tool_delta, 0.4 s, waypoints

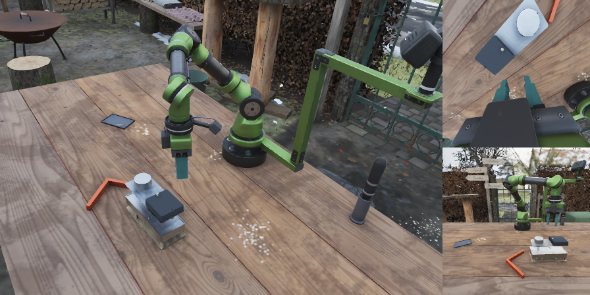R -63 568 718, 4 100 0, -17 0 99, 34. Camera 756, 4 56 82, 100 -7 0

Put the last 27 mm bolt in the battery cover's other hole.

R585581507499506511493
